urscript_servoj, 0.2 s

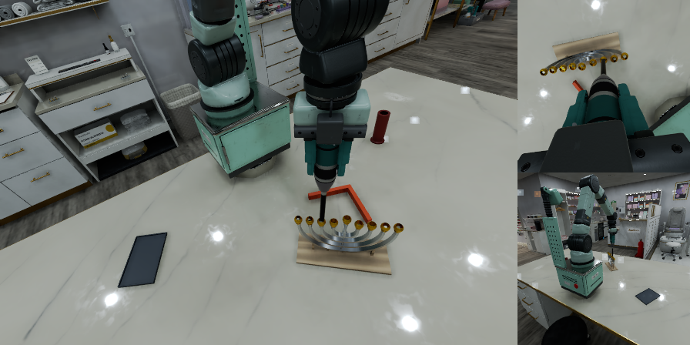R joints -7 21 -10 112 5 48 38, 425 -39 1054, 0 0 -100, -69 -73 1, 37. Camera 637 -253 1330, -67 29 -68, 51 84 -15
servoj([-0.1224, 0.3599, -0.1733, 1.9607, 0.0810, 0.8308, 0.6637])
rq_move(154)

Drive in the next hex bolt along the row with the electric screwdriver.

servoj([-0.1221, 0.3632, -0.1728, 1.9630, 0.0816, 0.8253, 0.6631])
rq_move(198)
